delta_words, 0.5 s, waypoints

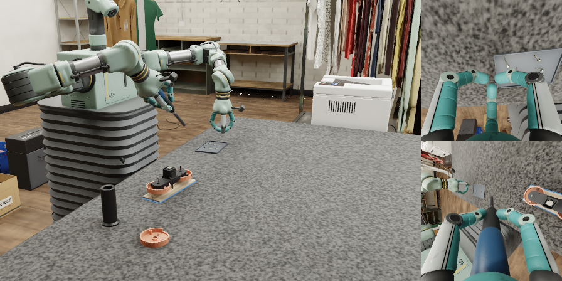R -142 287 1327, 42 70 58, -56 70 -45, 22, tips 0 -19 146, 15 9 146, -18 11 146. L 51 506 1759, 0 100 0, 5 0 -100, 13, tips 0 15 133, 12 -7 133, -12 -7 133. Base. Camera 555, 0 30 96, 100 0 0

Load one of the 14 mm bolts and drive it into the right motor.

R up 1 close 15t500524487i471483478m530481478 L left 7 down 6 near 16 ccw 49 open 1t500500500i500500500m500500500 B500500500
